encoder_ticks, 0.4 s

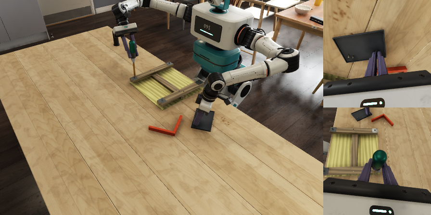R joints 110 52 -101 84 -49 70 127, 536 -173 188, 10 62 -78, 99 -16 0, 32. L joints 111 62 -122 98 -76 63 156, 495 317 19, 14 -19 -97, 81 59 0, 5. Torso joints 229. Base. Camera 1138 889 839, -46 -61 -65, -80 60 -1
3294,2638,894,3008,1496,2848,3491,32,3314,2751,656,3165,1181,2767,3828,5,229,0,0,2048

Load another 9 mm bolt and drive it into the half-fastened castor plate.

3293,2636,895,3005,1496,2847,3490,0,3316,2683,647,3130,1177,2826,3862,7,229,0,0,2048
